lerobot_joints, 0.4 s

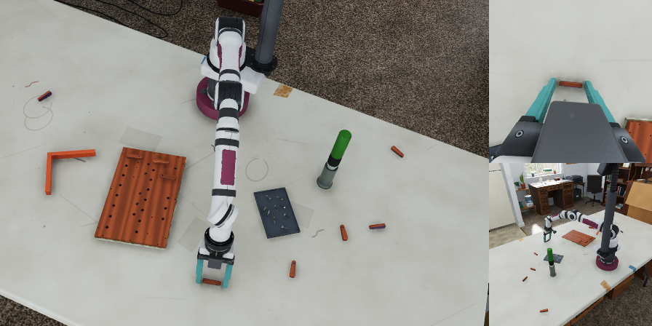R joints -21 73 43 -18 57 -7, 583 220 17, 25 6 -97, 25 -97 0, 58. Camera 1062 356 1255, -56 -13 -82, -37 92 11
{"j1.pos": -21.4, "j2.pos": 73.1, "j3.pos": 43.2, "j4.pos": -17.6, "j5.pos": 57.0, "j6.pos": -6.9, "grip.pos": 72}

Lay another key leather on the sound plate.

{"j1.pos": -21.4, "j2.pos": 73.8, "j3.pos": 42.4, "j4.pos": -17.6, "j5.pos": 57.3, "j6.pos": -7.0, "grip.pos": 22}
